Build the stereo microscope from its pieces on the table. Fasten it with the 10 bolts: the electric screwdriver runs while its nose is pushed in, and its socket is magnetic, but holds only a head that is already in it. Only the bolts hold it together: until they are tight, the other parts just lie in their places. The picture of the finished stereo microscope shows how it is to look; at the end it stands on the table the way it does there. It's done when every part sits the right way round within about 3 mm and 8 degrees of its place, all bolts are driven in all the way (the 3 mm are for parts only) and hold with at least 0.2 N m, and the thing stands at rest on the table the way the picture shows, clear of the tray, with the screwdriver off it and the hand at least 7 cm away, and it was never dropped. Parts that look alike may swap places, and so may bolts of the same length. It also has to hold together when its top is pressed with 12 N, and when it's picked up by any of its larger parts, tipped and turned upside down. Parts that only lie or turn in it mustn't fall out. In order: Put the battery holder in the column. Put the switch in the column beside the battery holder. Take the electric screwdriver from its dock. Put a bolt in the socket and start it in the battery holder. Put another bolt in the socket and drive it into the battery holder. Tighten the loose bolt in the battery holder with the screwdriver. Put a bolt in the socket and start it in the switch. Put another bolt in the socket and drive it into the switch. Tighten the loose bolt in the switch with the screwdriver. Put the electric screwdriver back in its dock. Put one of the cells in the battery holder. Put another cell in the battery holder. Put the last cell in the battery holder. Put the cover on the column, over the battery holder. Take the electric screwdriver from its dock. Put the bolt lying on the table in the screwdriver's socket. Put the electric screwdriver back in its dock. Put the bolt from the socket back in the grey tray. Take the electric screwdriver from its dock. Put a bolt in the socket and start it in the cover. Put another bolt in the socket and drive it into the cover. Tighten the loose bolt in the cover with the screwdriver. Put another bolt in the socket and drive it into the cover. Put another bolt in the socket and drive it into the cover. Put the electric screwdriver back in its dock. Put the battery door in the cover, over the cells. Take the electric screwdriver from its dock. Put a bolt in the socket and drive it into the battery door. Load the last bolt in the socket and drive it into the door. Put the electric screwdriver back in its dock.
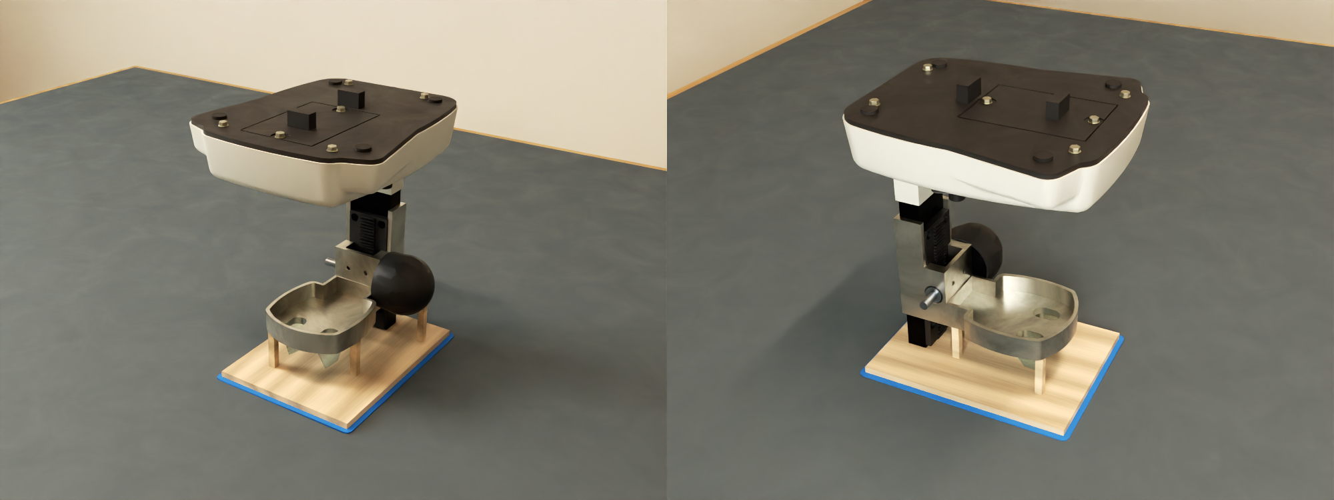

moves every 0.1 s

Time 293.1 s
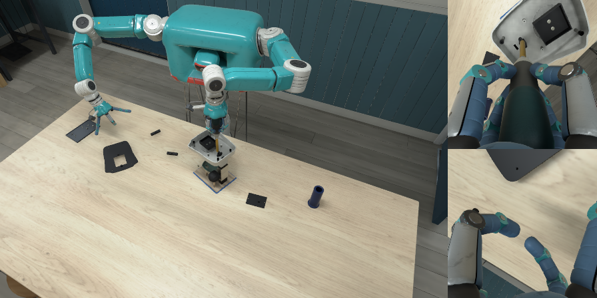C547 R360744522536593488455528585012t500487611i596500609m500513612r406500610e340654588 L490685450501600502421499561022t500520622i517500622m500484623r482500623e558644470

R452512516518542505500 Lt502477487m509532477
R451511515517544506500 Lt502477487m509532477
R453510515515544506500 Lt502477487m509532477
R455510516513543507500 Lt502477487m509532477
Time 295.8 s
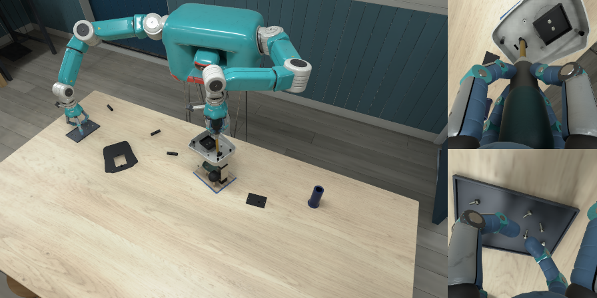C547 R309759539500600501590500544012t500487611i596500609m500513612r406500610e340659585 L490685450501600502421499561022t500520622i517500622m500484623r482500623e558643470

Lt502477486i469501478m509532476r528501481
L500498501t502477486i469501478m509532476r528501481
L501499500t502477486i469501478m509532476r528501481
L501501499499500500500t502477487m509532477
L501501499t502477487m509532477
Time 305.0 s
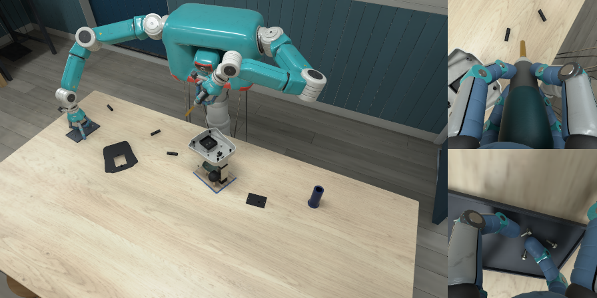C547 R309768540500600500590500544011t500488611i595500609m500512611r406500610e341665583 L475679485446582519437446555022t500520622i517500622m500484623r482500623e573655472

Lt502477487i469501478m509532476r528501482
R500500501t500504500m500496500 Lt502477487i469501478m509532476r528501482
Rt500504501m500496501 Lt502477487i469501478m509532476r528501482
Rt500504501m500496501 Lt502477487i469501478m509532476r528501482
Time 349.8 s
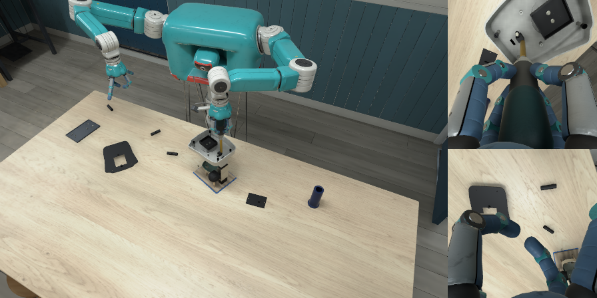C547 R384693525500600500595500470012t500488611i596500609m500513612r405500609e343631584 L494689453501600501421500561022t500520622i517500622m500484623r482500623e563643470

Lt502477486i469502479m508533475r528502482
L500498501t502477487i469502480m508533475r528502482
Lt502477487i469502479m508533475r528502482
Lt502477487i469502479m508533475r528502482
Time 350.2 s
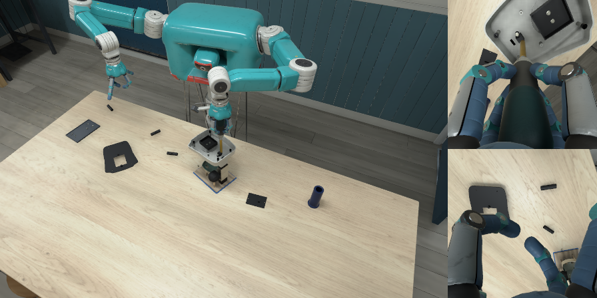C547 R384693525500600500595500470012t500488611i596500609m500513612r405500609e343631584 L494689453501600501421500561022t500520622i517500622m500484623r482500623e563643470

Lt502477487i469502479m508533475r528502482
Lt502477487i469502479m508533475r528502482
Lt502477487i469502479m508533475r528502482
Lt502477487i469502479m508533475r528502482
Lt502477487i469502479m508533475r528502482
L501498501t502477487i469502479m508533475r528502482
L501497501t502477487i469502479m508533475r528502482
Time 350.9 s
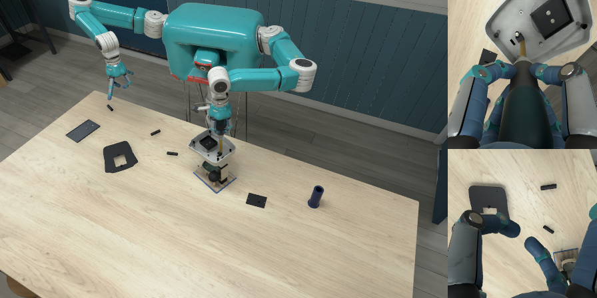C547 R384693525500600500595500470012t500488611i596500609m500513612r405500609e343631584 L494689453501600501421500561022t500520622i517500622m500484623r482500623e563643470

L500496500t502477487i469502479m508533475r528502482
L500496501t502477486i469502479m508533475r528502482
Lt502477486i469502479m508533475r528502482
Lt502477486i469502479m508533475r528502482
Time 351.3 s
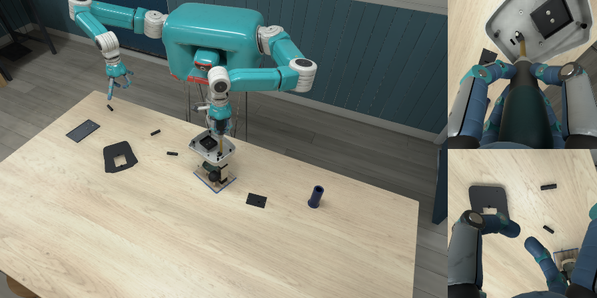C547 R384693525500600500595500470012t500488611i596500609m500513612r405500609e343631584 L494689453501600501421500561022t500520622i517500622m500484623r482500623e563643470

L501496501t502477486i469502479m508533475r528502482
Lt502477486i469502479m508533475r528502482
Lt502477486i469502479m508533475r528502482
Lt502477486i469502479m508533475r528502482
L500498501t502477486i469502479m508533475r528502482
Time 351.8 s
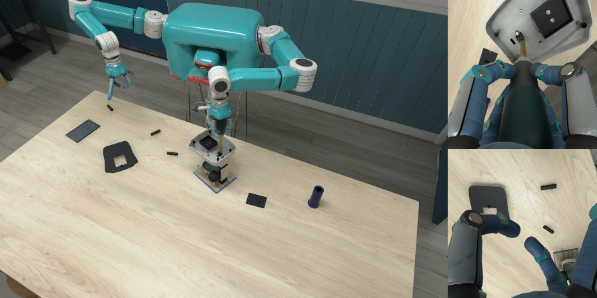C547 R384693525500600500595500470012t500488611i596500609m500513612r405500609e343631584 L494688453501600501421500561022t500520622i517500622m500484623r482500623e564643470

L501499501t502477486i469502479m508533475r528502482
Lt502477486i469502479m508533475r528502482
L501499501t502477486i469502479m508533475r528502482
L500500501t502477487i469502479m508533475r528502482
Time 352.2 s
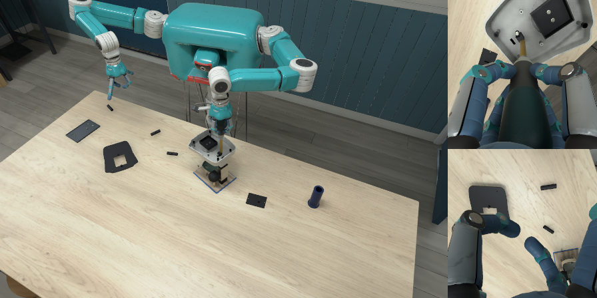C547 R384693525500600500595500470012t500488611i596500609m500513612r405500609e343631584 L494689453501600501421500561022t500520622i517500622m500484623r482500623e564643470

L500498501t502477487i469502480m508533475r528502482
Lt502477487i469502480m508533475r528502482
Lt502477487i469502479m508533475r528502482
Lt502477487i469502479m508533475r528502482
Lt502477487i469502479m508533475r528502482
Lt502477487i469502479m508533475r528502482
Lt502477487i469502479m508533475r528502482
Lt502477487i469502479m508533475r528502482
Lt502477487i469502479m508533475r528502482
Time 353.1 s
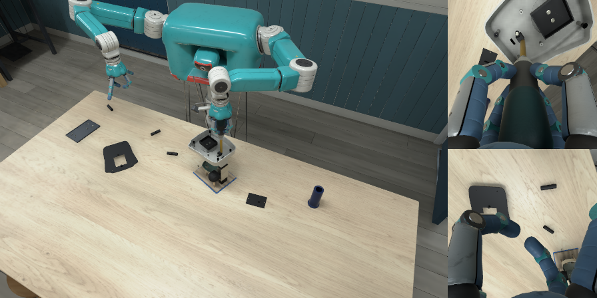C547 R384693525500600500595500470012t500488611i596500609m500513612r405500609e343631584 L494689453501600501421500561022t500520622i517500622m500484623r482500623e564643470

Lt502477487i469502479m508533475r528502482
L501497501t502477487i469502479m508533475r528502482
L500496501t502477487i469502479m508533475r528502482
Lt502477487i469502479m508533475r528502482
Lt502477487i469502479m508533475r528502482
Lt502477486i469502479m508533475r528502482
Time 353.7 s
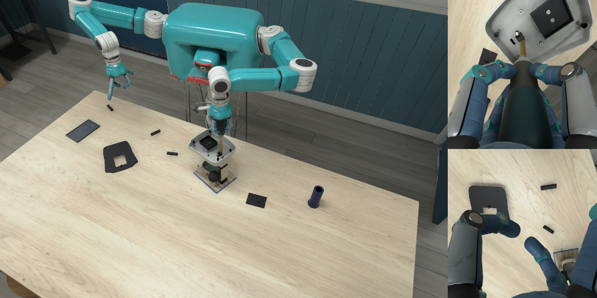C547 R384693525500600500595500470012t500488611i596500609m500513612r405500609e343631584 L494689453501600501421500561022t500520622i517500622m500484623r482500623e564643470

Lt502477486i469502479m508533475r528502482
Lt502477486i469502479m508533475r528502482
Lt502477486i469502479m508533475r528502482
Lt502477486i469502479m508533475r528502482
L500498501t502477486i469502479m508533475r528502482
L500499501t502477486i469502479m508533475r528502482
L500500501t502477486i469502479m508533475r528502482
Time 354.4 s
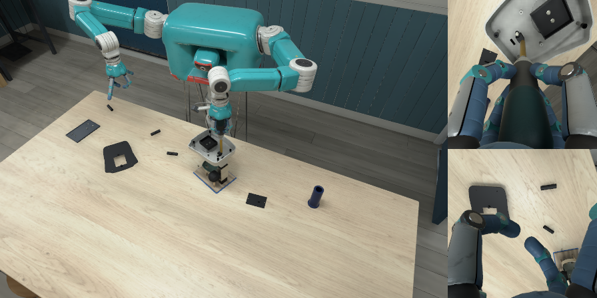C547 R384693525500600500595500470012t500488611i596500609m500513612r405500609e343631584 L494689453501600501421500561022t500520622i517500622m500484623r482500623e563643470

L500500500t502477487i469502479m508533475r528502482
L501498501t502477487i469502479m508533475r528502482
Lt502477487i469502480m508533475r528502482
Lt502477487i469502479m508533475r528502482
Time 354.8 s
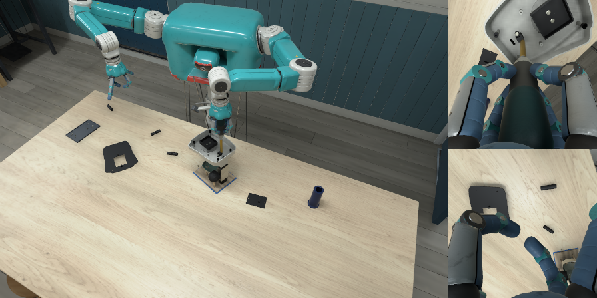C547 R384693525500600500595500470012t500488611i596500609m500513612r405500609e343631584 L494689453501600501421500561022t500520622i517500622m500484623r482500623e564643470

L500498501t502477487i469502479m508533475r528502482
Lt502477487i469502479m508533475r528502482
Lt502477487i469502479m508533475r528502482
Lt502477487i469502479m508533475r528502482
